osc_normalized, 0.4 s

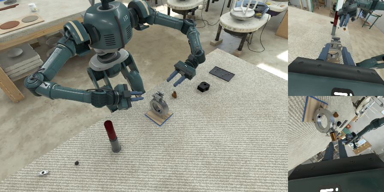R 482 -134 210, 15 89 -43, -79 37 49, 16. L 509 58 203, 0 -95 -31, -100 0 0, 40. Base. Camera 974 -465 836, -56 40 -73, 63 78 -5

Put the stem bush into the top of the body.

[0.107, 0.385, 0.119, 0.309, -0.619, 0.100, 0.81, 0.000, -0.002, 0.000, 0.000, 0.000, 0.000, 0.27, 0.000, 0.000, 0.000]
